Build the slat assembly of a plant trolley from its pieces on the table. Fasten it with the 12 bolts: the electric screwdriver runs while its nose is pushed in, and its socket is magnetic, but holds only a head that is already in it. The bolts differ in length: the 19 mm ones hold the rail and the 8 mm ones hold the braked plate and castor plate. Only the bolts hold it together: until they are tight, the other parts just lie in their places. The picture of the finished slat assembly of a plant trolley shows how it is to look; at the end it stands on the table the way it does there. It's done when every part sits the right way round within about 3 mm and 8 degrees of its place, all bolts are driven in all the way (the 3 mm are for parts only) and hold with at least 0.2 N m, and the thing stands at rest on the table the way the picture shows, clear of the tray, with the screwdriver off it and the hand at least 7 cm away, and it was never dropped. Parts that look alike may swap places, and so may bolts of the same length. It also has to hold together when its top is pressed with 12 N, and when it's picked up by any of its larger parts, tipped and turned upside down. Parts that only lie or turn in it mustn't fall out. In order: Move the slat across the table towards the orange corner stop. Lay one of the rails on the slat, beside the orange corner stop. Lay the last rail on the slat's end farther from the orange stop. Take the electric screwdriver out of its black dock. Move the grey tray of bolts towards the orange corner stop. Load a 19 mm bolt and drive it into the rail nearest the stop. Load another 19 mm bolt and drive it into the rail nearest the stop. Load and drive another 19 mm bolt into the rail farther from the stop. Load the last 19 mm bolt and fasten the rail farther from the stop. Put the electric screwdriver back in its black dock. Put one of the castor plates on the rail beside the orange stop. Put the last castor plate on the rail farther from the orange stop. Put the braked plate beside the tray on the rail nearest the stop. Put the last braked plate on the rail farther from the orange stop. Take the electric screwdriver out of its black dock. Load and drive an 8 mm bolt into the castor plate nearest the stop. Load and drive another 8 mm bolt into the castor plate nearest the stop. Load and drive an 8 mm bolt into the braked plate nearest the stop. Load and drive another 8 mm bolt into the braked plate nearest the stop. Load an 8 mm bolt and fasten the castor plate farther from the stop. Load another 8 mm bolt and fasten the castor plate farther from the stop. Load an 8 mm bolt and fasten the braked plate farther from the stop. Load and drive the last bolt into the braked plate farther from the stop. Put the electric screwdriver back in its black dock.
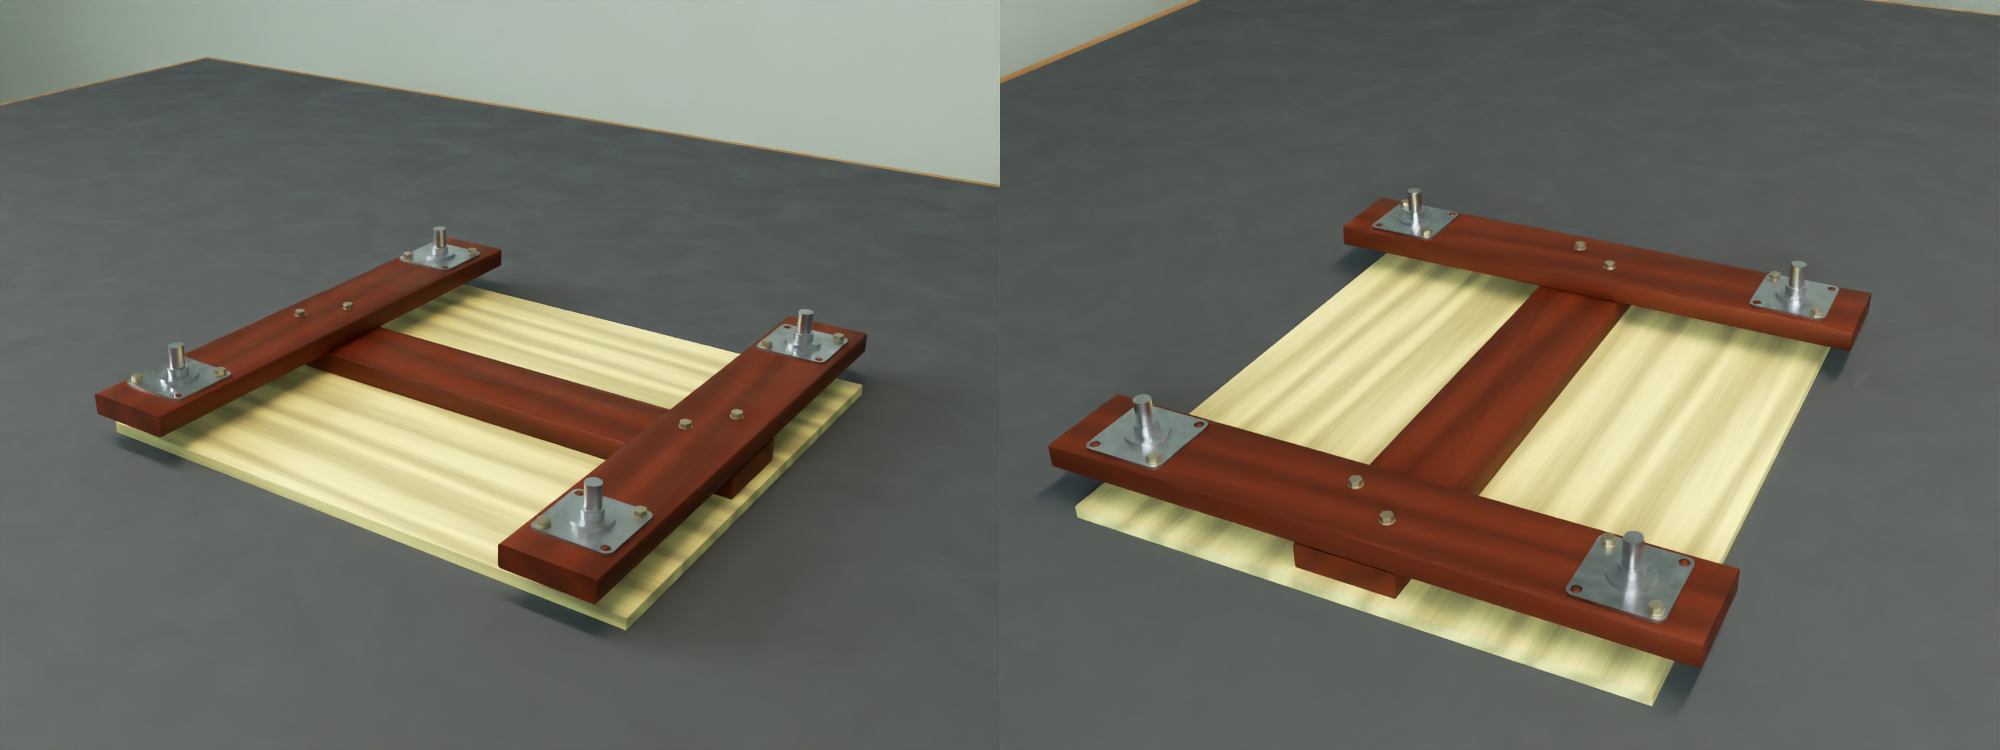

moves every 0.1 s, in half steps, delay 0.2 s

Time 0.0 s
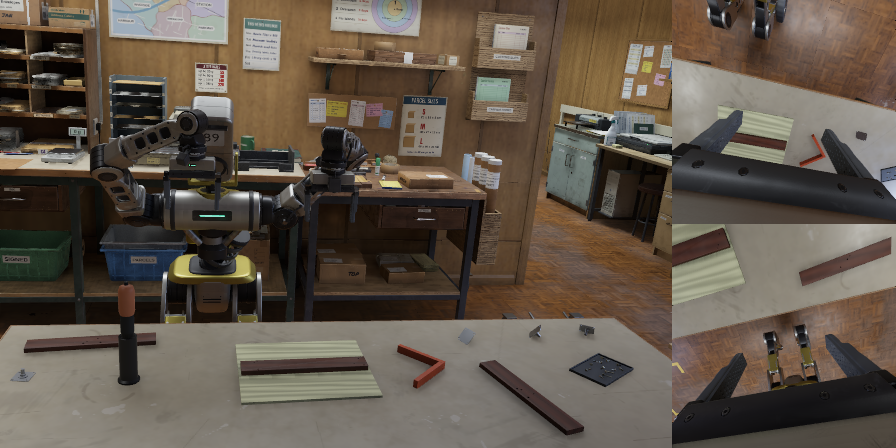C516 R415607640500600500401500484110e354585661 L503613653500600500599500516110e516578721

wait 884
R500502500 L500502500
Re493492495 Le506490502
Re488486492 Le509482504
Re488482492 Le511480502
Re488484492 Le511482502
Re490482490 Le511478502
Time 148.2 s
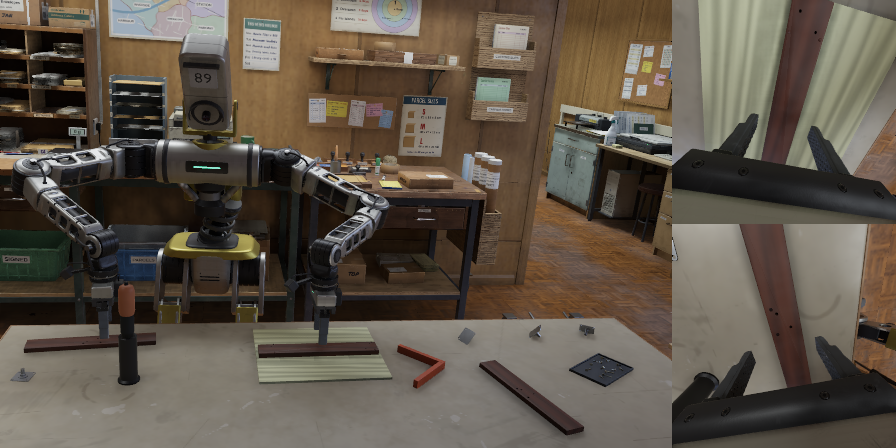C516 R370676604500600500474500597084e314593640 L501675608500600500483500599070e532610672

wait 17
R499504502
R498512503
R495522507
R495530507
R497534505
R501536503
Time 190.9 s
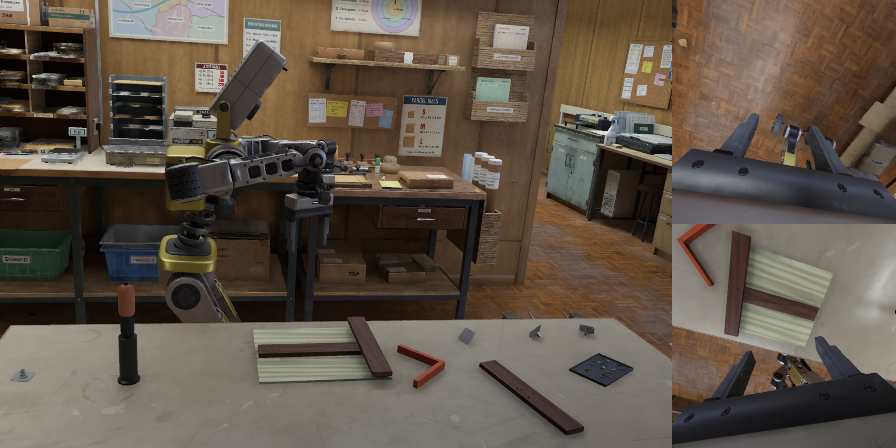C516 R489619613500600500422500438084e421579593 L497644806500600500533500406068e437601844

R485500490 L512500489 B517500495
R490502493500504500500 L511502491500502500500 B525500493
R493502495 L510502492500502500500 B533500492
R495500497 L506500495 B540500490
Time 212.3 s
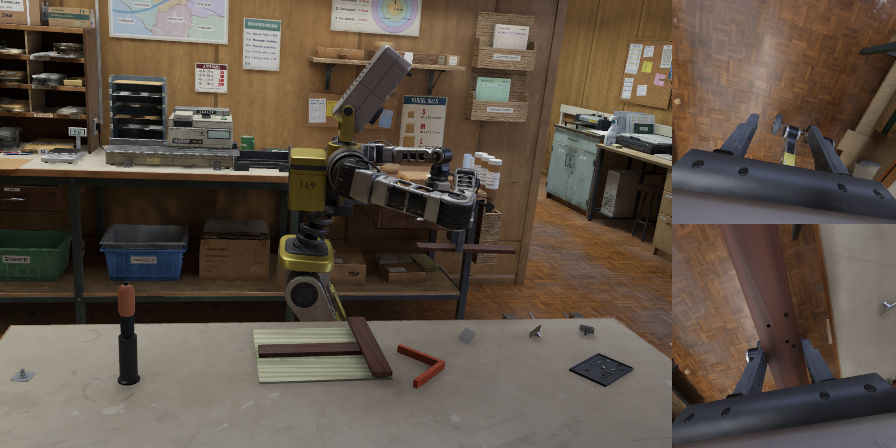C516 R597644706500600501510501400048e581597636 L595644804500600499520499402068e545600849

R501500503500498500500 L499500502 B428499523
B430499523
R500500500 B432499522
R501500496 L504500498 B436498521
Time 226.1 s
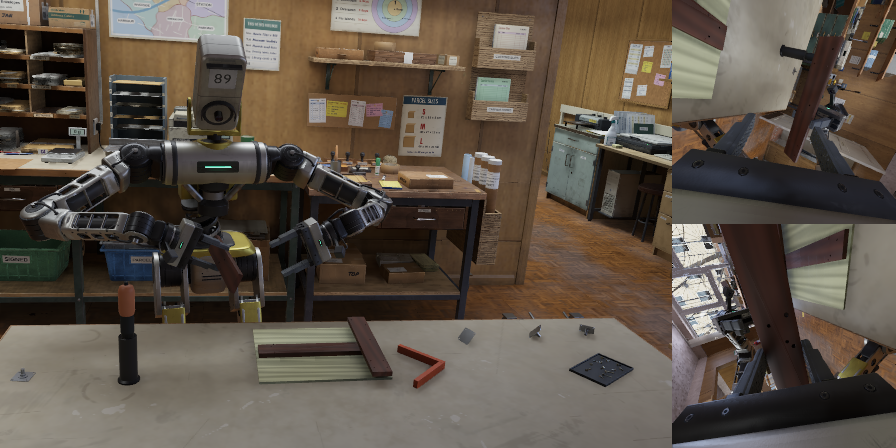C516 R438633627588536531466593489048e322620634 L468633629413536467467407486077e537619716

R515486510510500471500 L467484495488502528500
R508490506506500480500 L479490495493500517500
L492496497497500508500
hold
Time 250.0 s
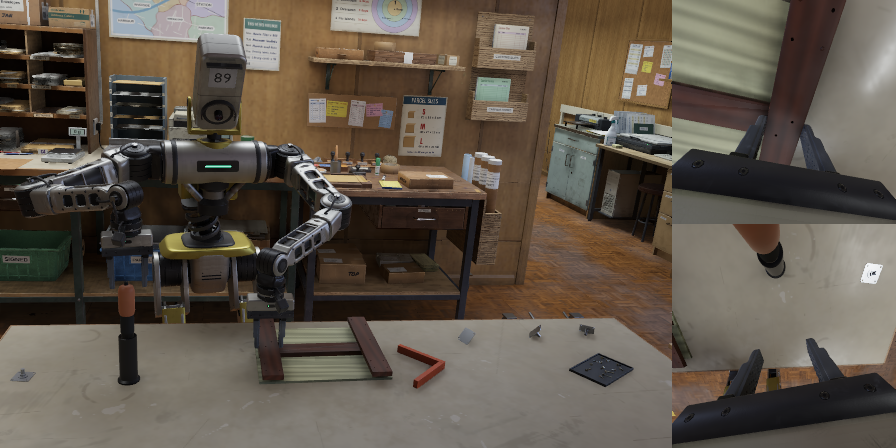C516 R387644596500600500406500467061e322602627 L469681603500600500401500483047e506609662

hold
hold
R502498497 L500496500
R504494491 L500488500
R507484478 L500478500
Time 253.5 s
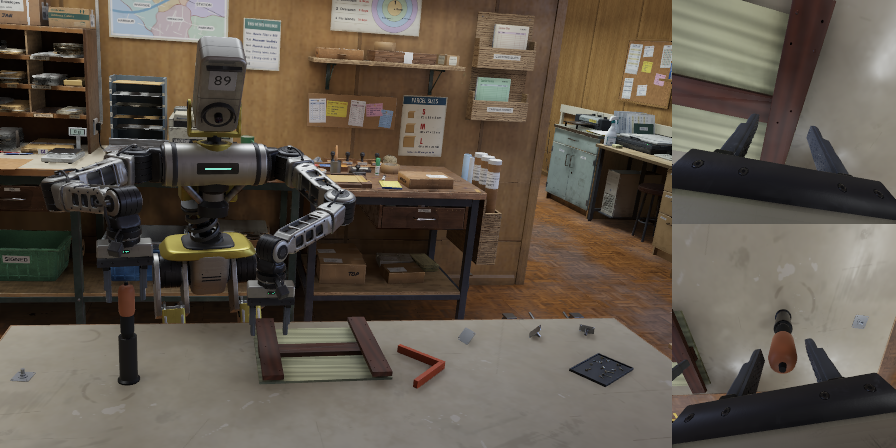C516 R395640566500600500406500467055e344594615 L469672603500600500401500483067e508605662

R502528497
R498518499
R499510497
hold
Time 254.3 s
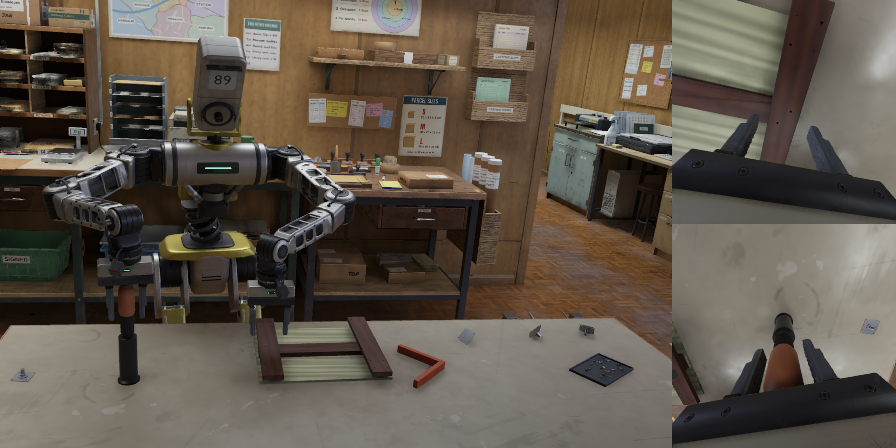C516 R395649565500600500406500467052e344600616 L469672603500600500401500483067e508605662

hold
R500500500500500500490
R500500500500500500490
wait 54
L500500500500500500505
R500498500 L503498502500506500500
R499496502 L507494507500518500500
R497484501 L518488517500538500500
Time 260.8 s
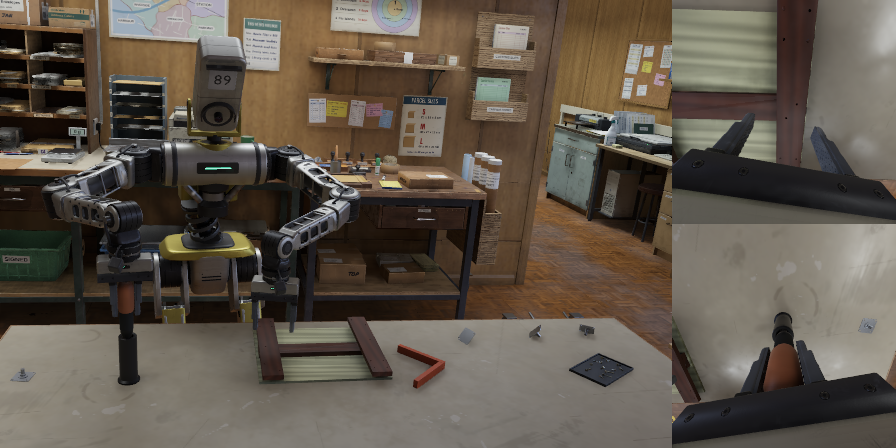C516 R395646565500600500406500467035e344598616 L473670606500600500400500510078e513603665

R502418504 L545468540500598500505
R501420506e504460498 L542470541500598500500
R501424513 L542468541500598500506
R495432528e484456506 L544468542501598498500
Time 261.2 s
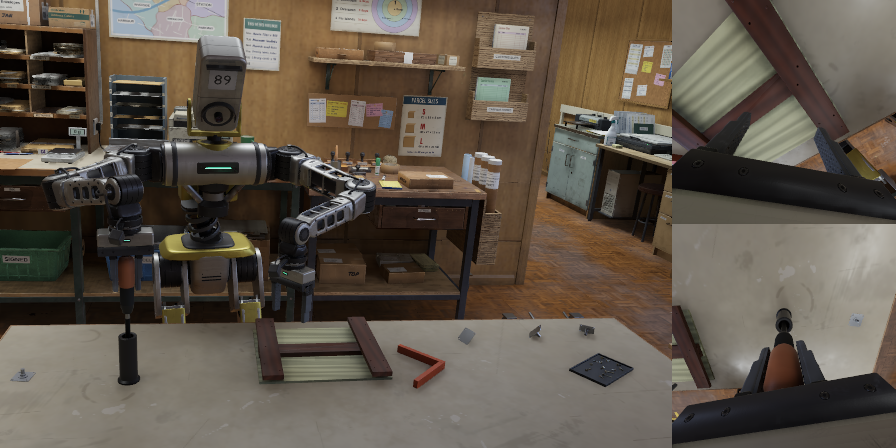C516 R395631566500600500406500467035e345592615 L482664615500600499430500571088e524599674

R487442547e461454515 L546466543503598499505
R475452568e440454524 L544466545503598499500
R471462589e429456534 L544468545500598500505
R470472593e434466537 L546468546500598500500
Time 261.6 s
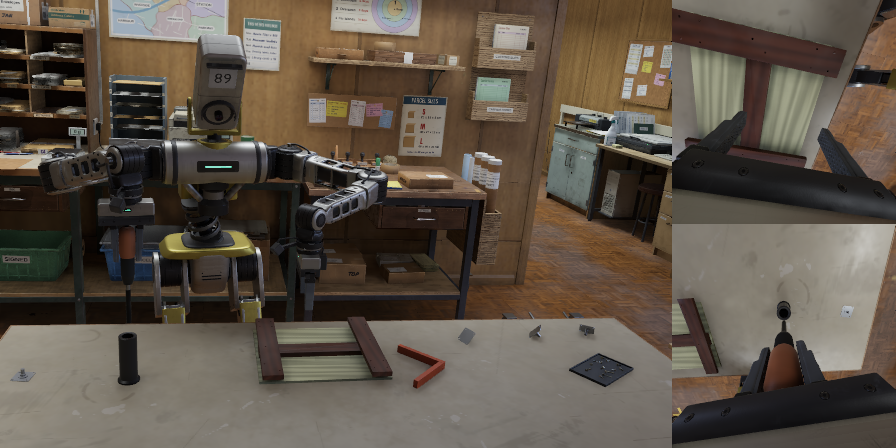C516 R394617572500600499406500467035e341583616 L492657624500600500495500600099e532593684

R476478585 L547466544500598500504
R483482564 L545468538500592500500
R490486539 L540472534503582499500
R494494520 L530478527503564499500
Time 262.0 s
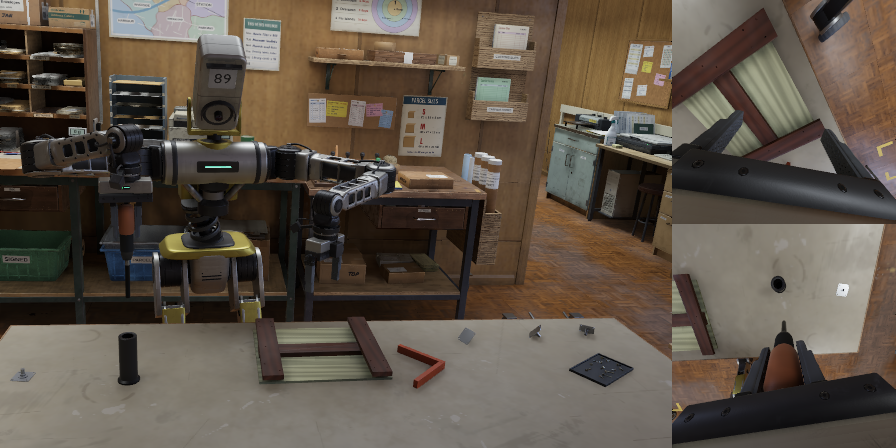C516 R388610590500600499406500467035e328577623 L502650634500600499562501578109e538590696

R497498508 L522484517500544500500
L513492509500524500500
hold
hold
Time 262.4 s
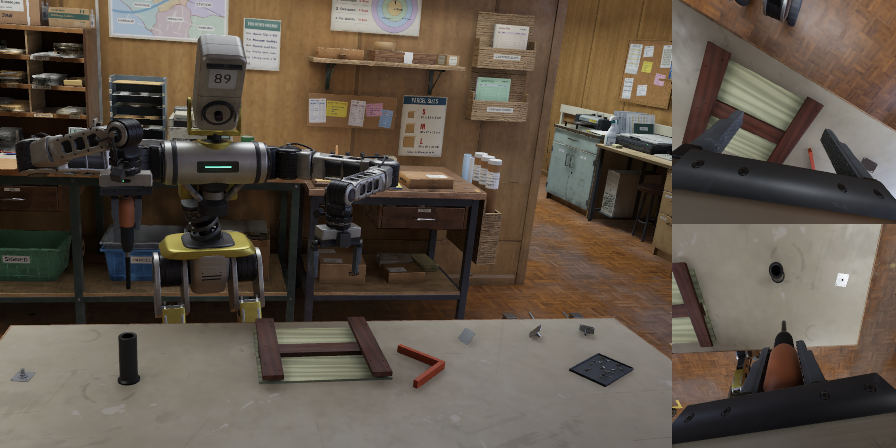C516 R387609596500600500406500467035e325576625 L509645639499600499592501540108e541589704

R500498500 L498500499500500500500
hold
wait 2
B500500497
R494498501 L496500495500502500500 B499500492
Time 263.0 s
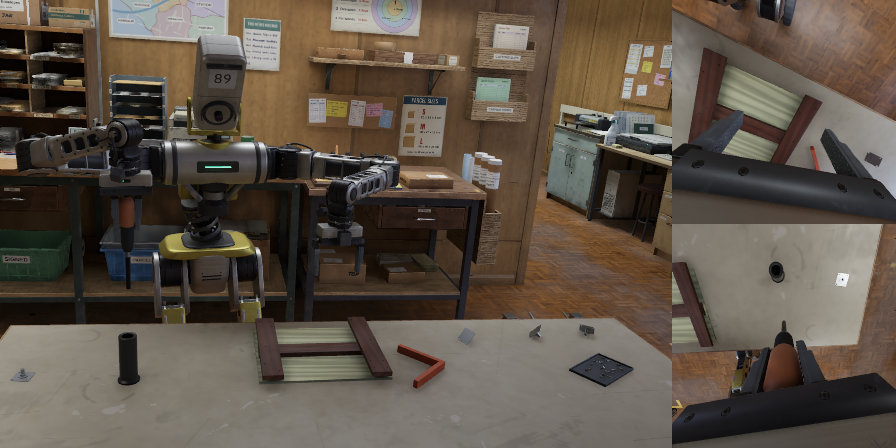C516 R387609596500600500406500467035e325576625 L509644640499600500593501536108e541589705

R485498504500502500500 L491500489500504500500 B497500485
R479498505500504500500 L486500485500504500500 B496500479
R477498506500506500500 L484498484500506500500 B496500473
R477498506500506500500 L485500483500506500500 B495500468
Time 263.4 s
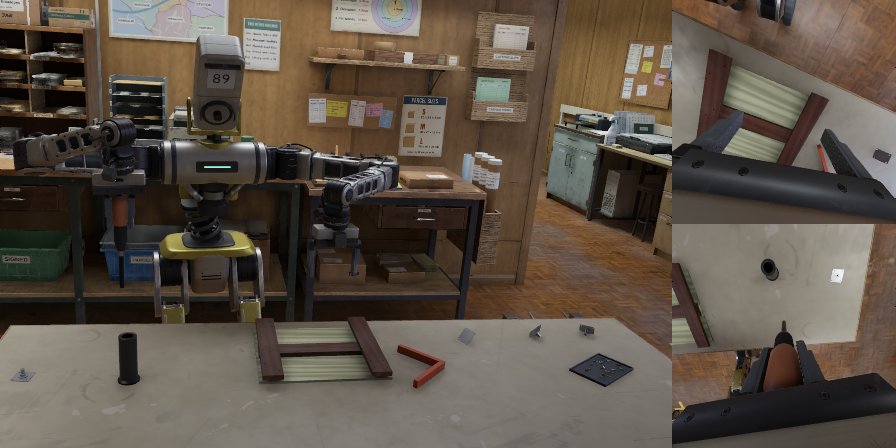C516 R381609598500600500404500471035e321577628 L505644636499600500595501532108e540589701

R478498507500506500500 L484500484500506500500e490492479 B494500462
R479498510500506500500 L481500485 B493500456
R479498510500504500500 L481498485498504499500 B492501451
R479498510500504500500 L483500486500506500500 B491501446
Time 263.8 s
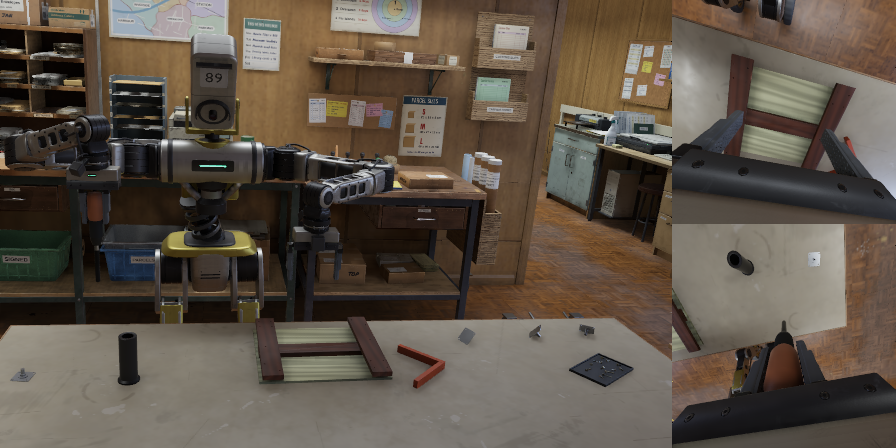C516 R364608606500600500401500485035e309577642 L492644626499600500598501518108e536588686

R482496512500504500500 L485500490500506500500 B491501441
R482498512500506500500 L484500492500504500500 B490500437
R483498510 L482500490498504499500 B489500433
R484498509500504500500 L483500493500504500500 B488501429
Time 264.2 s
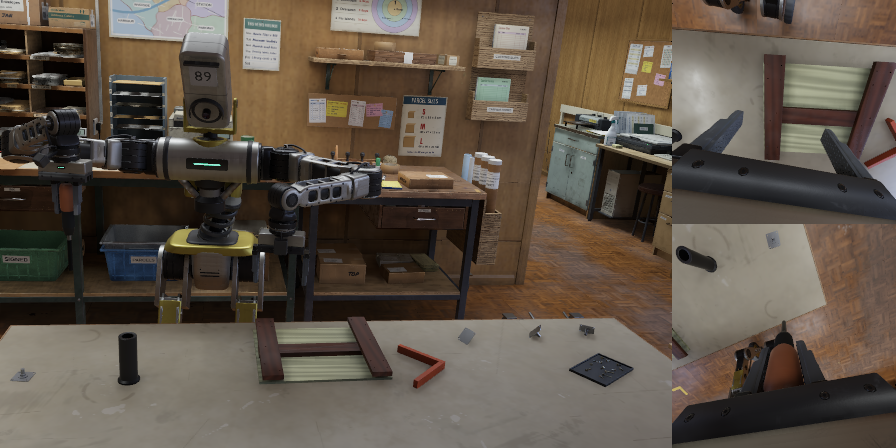C516 R341609622500600500400500505035e295578667 L471644615499600500600501497108e525588667

R488498511500504500500 L486500495500504500500 B488501426
R490498510500504500500 L488500497 B488501423
R492498509 L488500497500502500500 B488501420
R493498510500502500500 L488500497500504500500 B487501418
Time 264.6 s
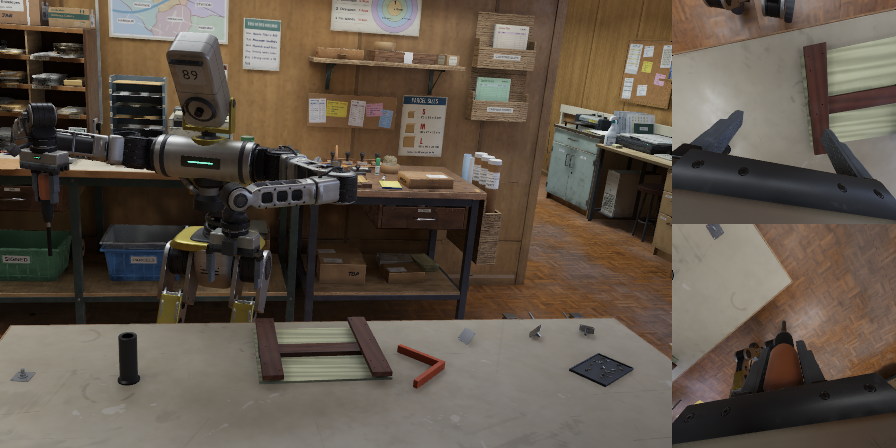C516 R319609647500600500404500530035e285579701 L443644609500600500596500473108e508588647

R496498509500502500500 L489500498 B486501416
R494496508500502500500 L493498500 B486501415
R495496507500502500500 L494498501499502502500 B486501414
R499498504 L494500501 B487501414
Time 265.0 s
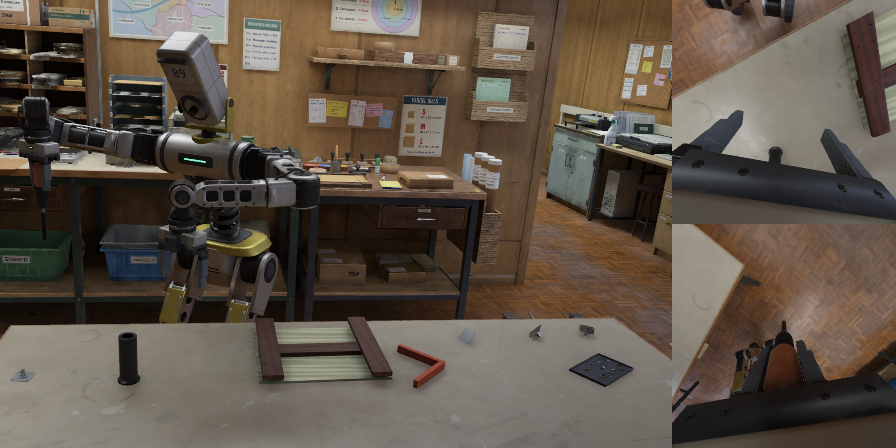C516 R302609680500600500416500554035e283579740 L411644611500600500586500449108e484588631

B487501413
B486501413
B486501415
R501498498 L503498499 B486501416
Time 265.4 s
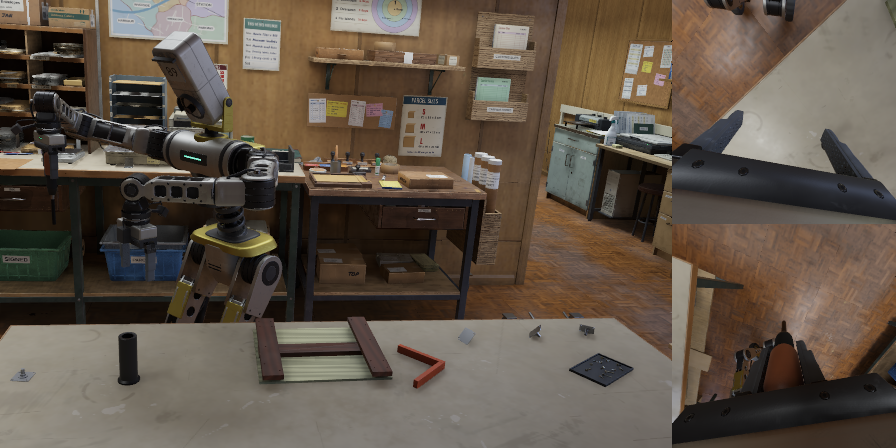C516 R294609717500600500433500574035e292580780 L382644621499600500569501428108e458588621

R501498496 L505500496500498500500 B487501418
R500498493 L507500497 B487501420
R501498491500498500500 L508500496 B488501422
R501498491 L508500496500498500500 B488501425
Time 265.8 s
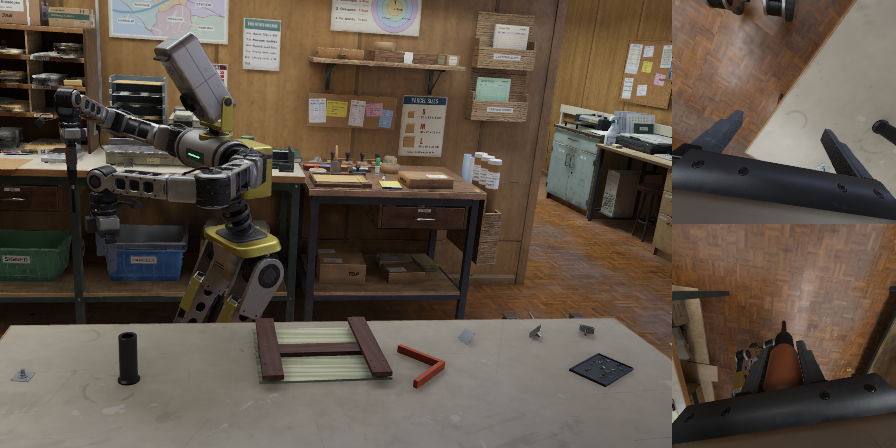C516 R297609751500600500453500588035e310580813 L358644637500600500550501413108e431588618

R500498490500498500500 L509500494 B489501429
R497498486500498500500 L510500492500496500500 B489501433
R497498486500496500500 L511500491 B490501436
R497498486500496500500 L512500489500496500500 B490500440
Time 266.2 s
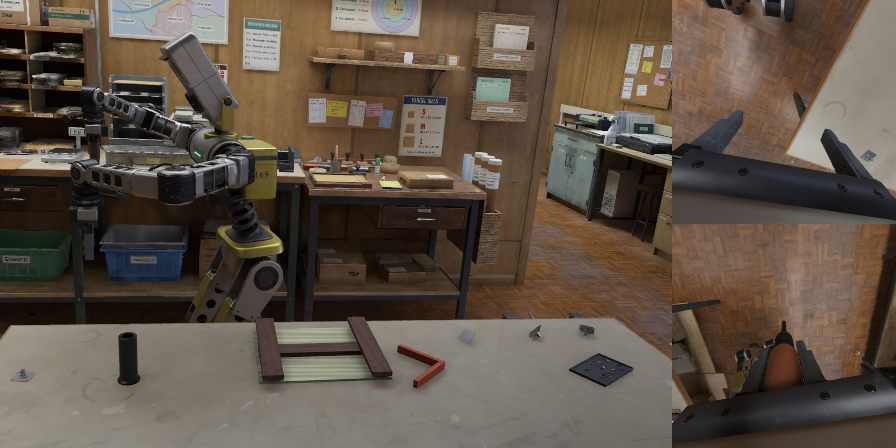C516 R306609779500600500472500596035e332579837 L342644654500600500531500405108e409588621

R496496485500496500500 L512500489 B491500445
R492496483500496500500 L512500486500496500500 B492500451
R492498480500496500500 L513500485500496500500 B493501456
R492498480502496501500 L512500482500496500500 B494500461
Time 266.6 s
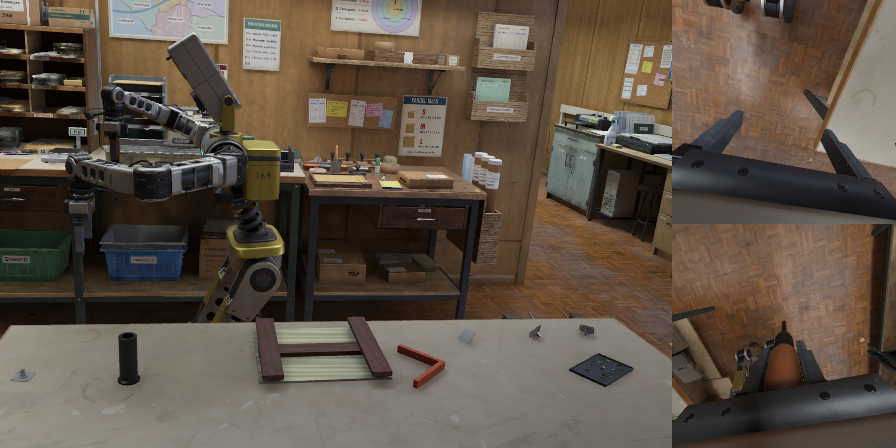C516 R316609798500600500487500599035e352579852 L334644669500600500516500401108e393588626

R492498480502494501500 L512500482500494500500 B495500467
R491498482500494500500 L514500483500494500500 B496500473
R490498479498496499500 L515500481500494500500 B497500478
R491498477500496500500 L514500480 B497500484
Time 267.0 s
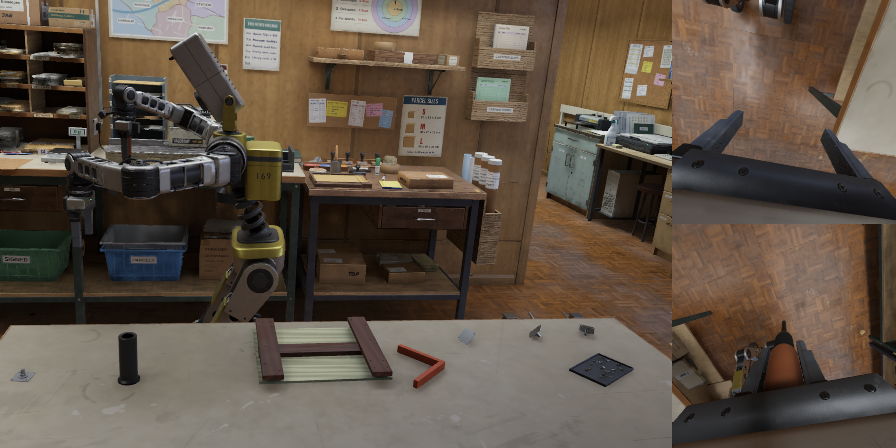C516 R322609806500600500494500600035e364578858 L330644676500600500509500400108e385588629

R490498479500494500500e486490485 L512500482500496500500 B498500491
R489498478500494500500 L514500480500494500500
R487496479500494500500 L514500480500494500500 B495500499
R491498484 L510500485500496500500 B487500500
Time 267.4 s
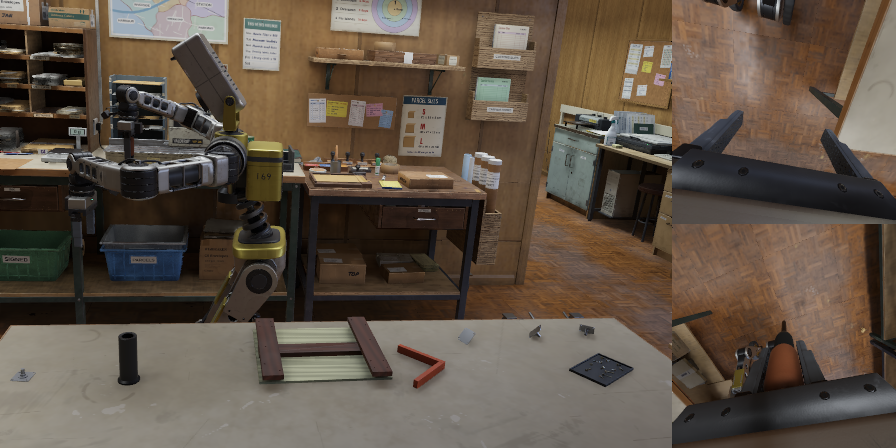C516 R323609806500600500494500600035e368577859 L331644677500600500509500400108e384588629

R500498493 L507498493 B478500500
R502496497499498502500 L507498497 B470500500
B462500500
R501498498 B455500500
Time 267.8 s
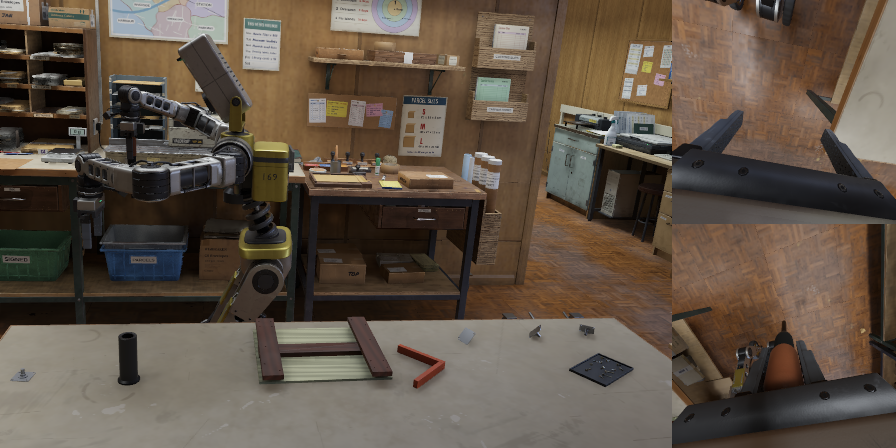C516 R328609804500600500492500600035e370576857 L339644675500600500511500401108e392588627

B448500500
B443500500
B438500501
L501500498500498500500 B434500501
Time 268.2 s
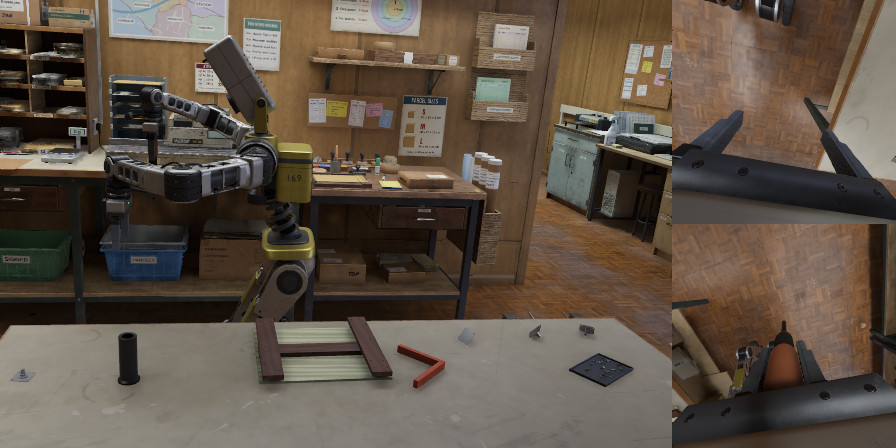C516 R348609805500600500491500600035e389576858 L360644676500600500511500401108e411588629

B431500500
B430500500
B429500500
B429500501
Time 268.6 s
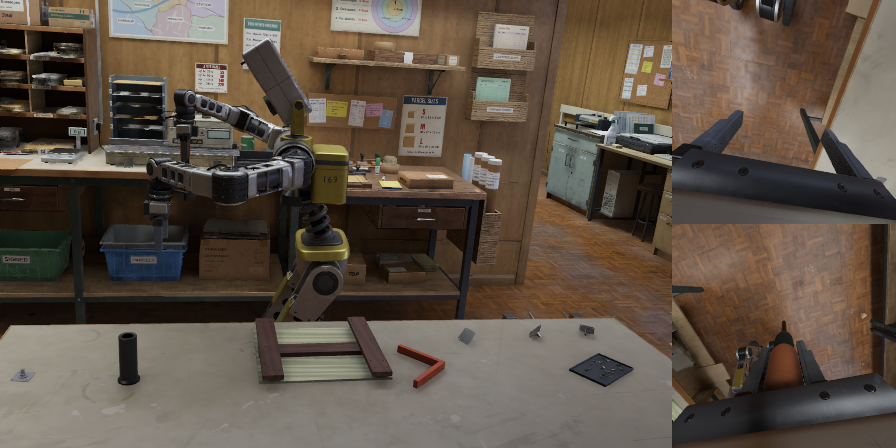C516 R377609808500600500491500600035e417576861 L389644679500600500512500401108e439588631

L500498500 B430500501
B433500500
B437500500
B441500500
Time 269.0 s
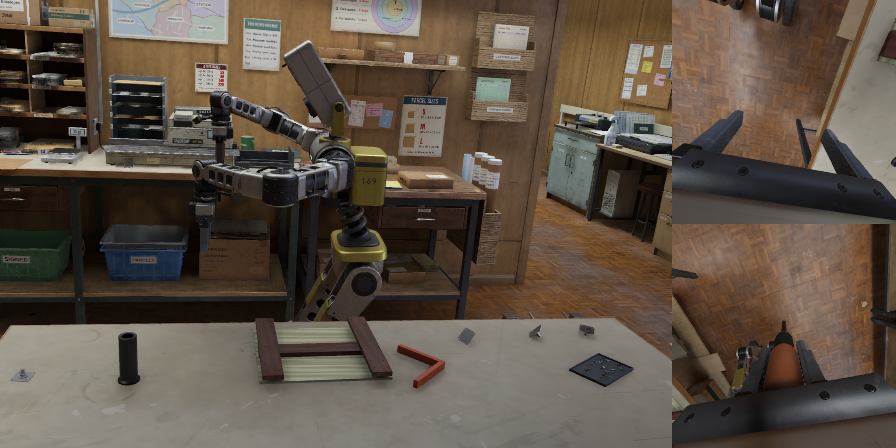C516 R407609810500600500491500600035e447576863 L419644681500600500512500401108e470588634

B446500500
B452500500
B460500501
B467500501
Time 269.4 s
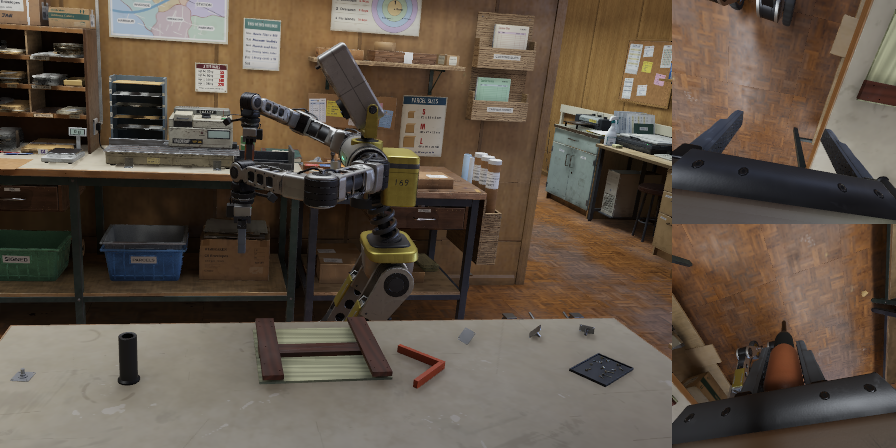C516 R432609813500600500491500600035e473576866 L444644683500600500512500401108e496588636

B475500500
B483500500
B492500500
R497500498 L499502497 B495500504
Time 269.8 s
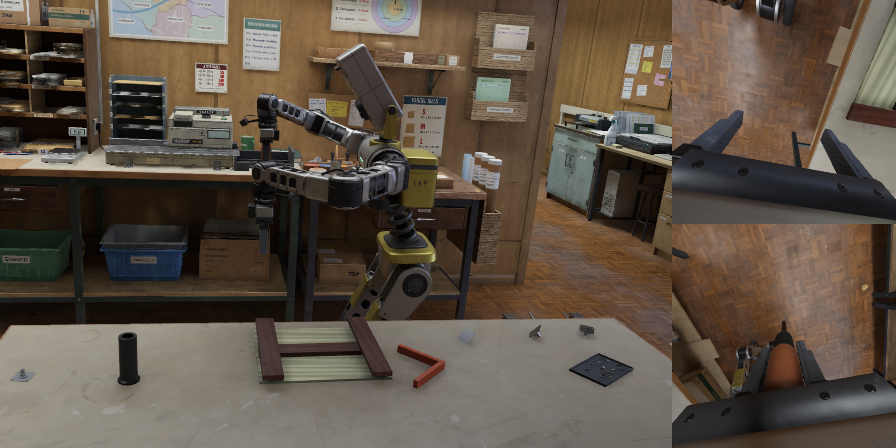C516 R445608814500600500491500600035e487576867 L457644684500600500512500401108e511588637

R494498491500498500500 L506502492500498500500 B490500514
R490496476500494500500 L516500480500494500500 B479499528
R488494460502490501500 L530498467502490501500 B469499541
R489496452502488501500 L536498462502490501500 B460498553
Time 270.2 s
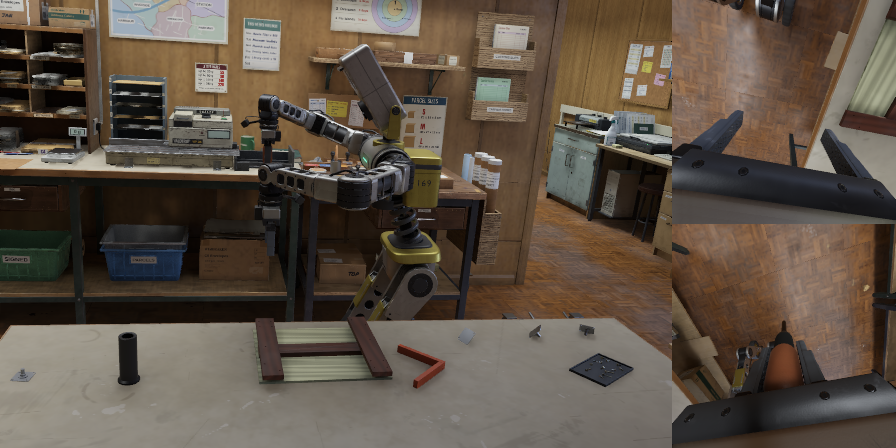C516 R446609810500600499487501599035e489576865 L463645681500600500516500401108e517588637

R489498452500490500500 L535500463500490500500 B453498562
R492498458499492502500 L535500470500490500500 B448497569
R496496466499492502500 L529498479500492500500 B445496573
R499496473 L522498486500494500500 B443496576
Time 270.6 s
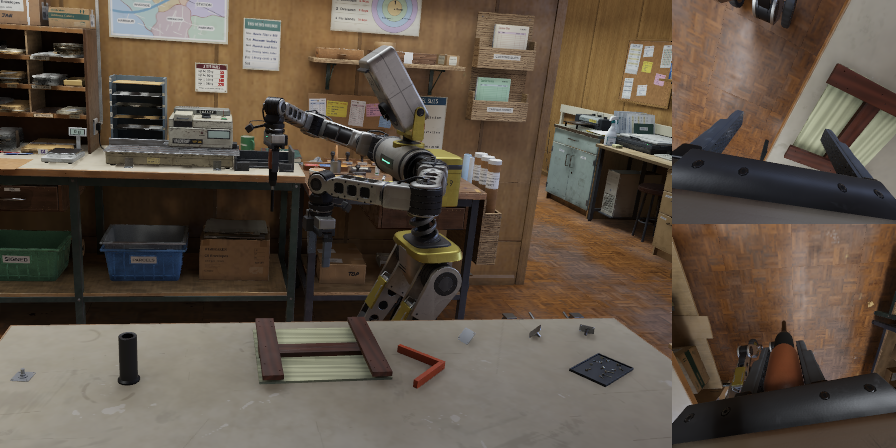C516 R455609784501600500464500593035e484575849 L503644663500600501539501408108e561589632

R500498483500496500500 L514498493 B443496576
L508500496 B446496573
R499500504 L499500502 B450496568
R494500515500504500500 L486500507498502499500 B455497561
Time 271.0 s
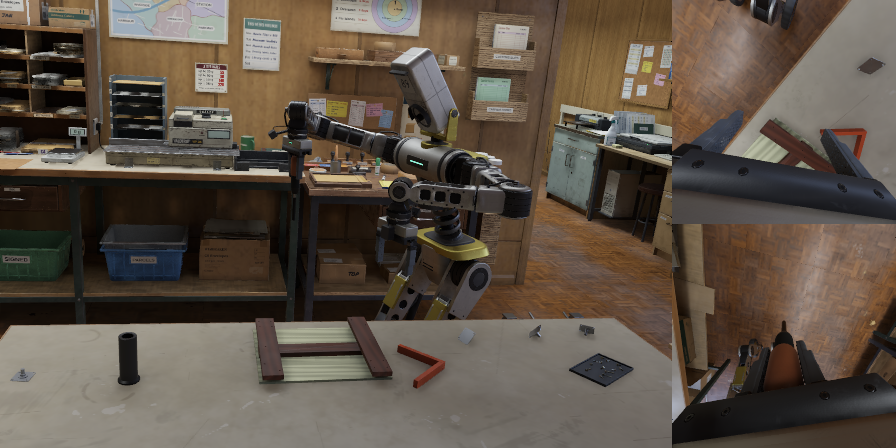C516 R477608760500600500440500580035e488575830 L554644656499600501562501422108e619589641

R493498524500506500500 L476500510498506499500 B462498552
R493498532500506500500e504498534 L467500509500508500500 B470499540
R488500538498508499500 L459500511500508500500 B480500527
R486500546498512499500 L453500512500510500500 B490500514
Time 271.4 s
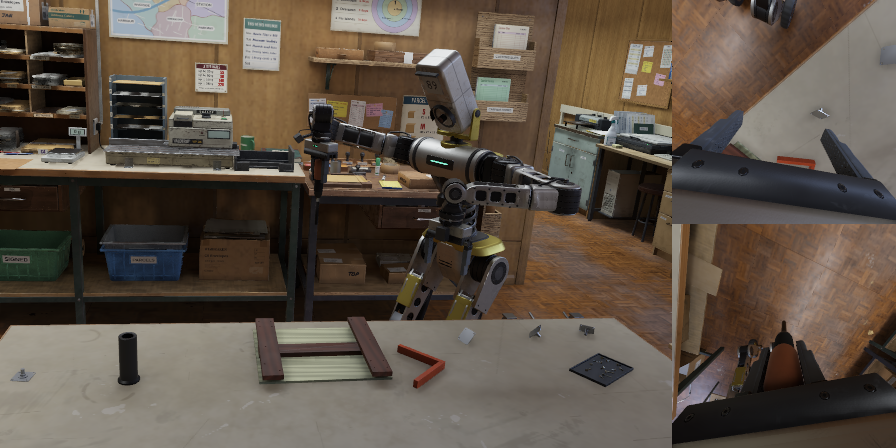C516 R495608753500600500429500571035e496575822 L587644662499600500573500431108e657589658

R485500548500512500500 L450502512500512500500e449494489
R488500543501510498500 L454502510500510500500
R494498530501506498500 L470500509500506500500
R499498516 L487500505500504500500
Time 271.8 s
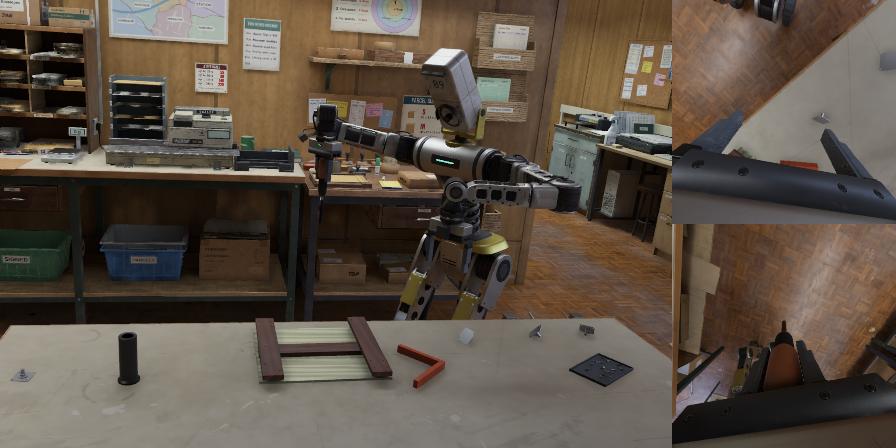C516 R496609761500600500432500574035e499576829 L584644666499600500570501428108e658588662

R500496507502502501500 L494500501
hold
R500498500
hold
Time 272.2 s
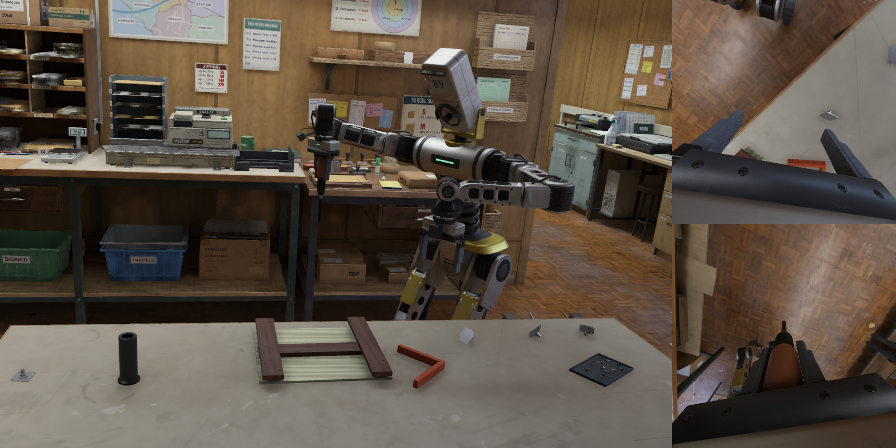C516 R495609764500600500434500575035e499576833 L581644667500600500568500427108e653588661

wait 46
L505502496500496500500
L514504490500488500500
L530510481500474500500
L544516472500458500500
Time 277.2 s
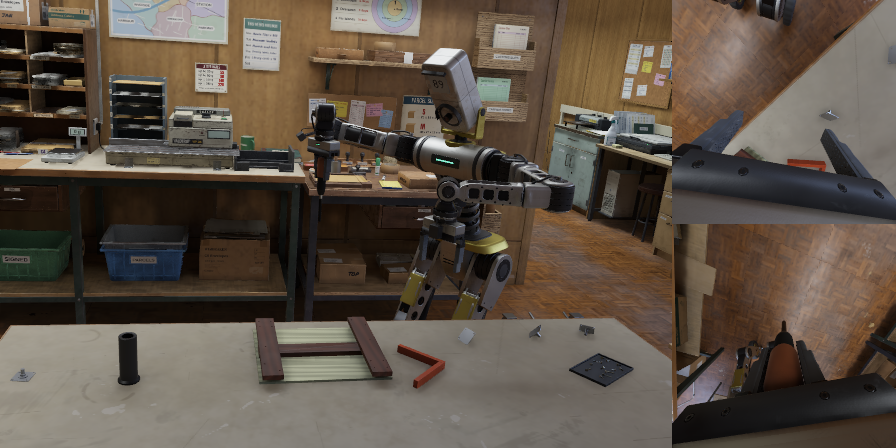C516 R495609764500600500434500575035e499576832 L582645666499600500569500427108e654588661

L562520462500444500500
L576522455500432500500
L583522453500426500500
L587524450500426500500
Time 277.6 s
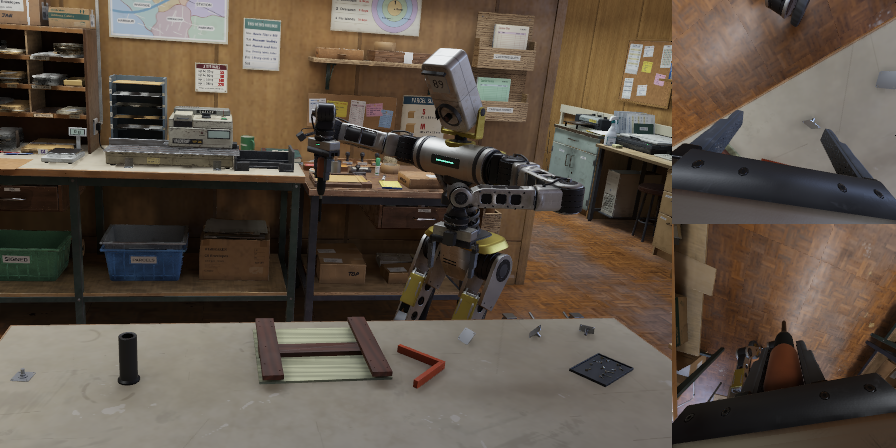C516 R495609764500600500434500575035e499576832 L591648661500600500587500450108e663589663

L585526449500426500500
L584524448500426500500
L581522449500424500500
L583524450500424500500
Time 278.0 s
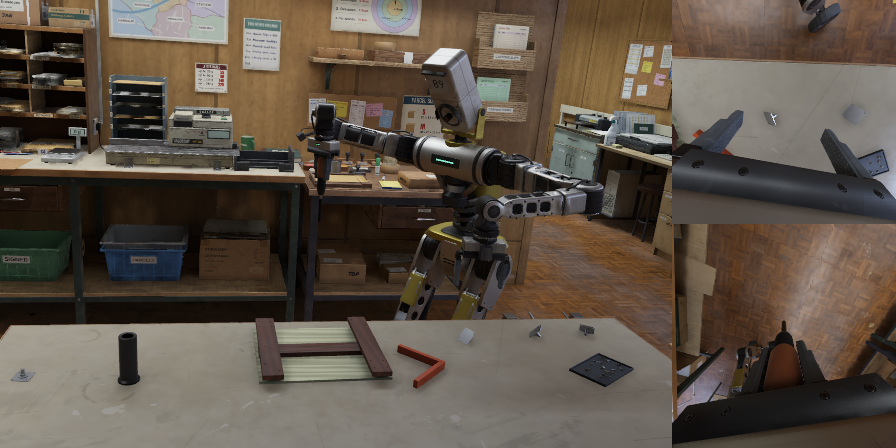C516 R495609764500600500434500575035e499576832 L609653650499600500600501504108e678590668

L582524452500426500500
L583524453500426500500
L580526453500426500500
L579528452501426498500
